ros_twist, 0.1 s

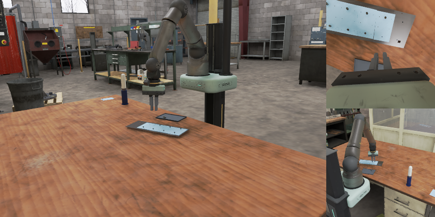R 545 188 842, 6 4 -100, 60 -80 0, 13. Base. Camera 1337 1317 1209, -58 -77 -26, -79 61 -3

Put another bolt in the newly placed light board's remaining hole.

twist: {linear: {x: -0.187, y: -0.086, z: -0.040}, angular: {x: -0.07, y: 0.12, z: -0.08}}
gripper: {position: 0.013}
cmd_vel: {linear: {x: 0.000, y: 0.000}, angular: {z: 0.00}}
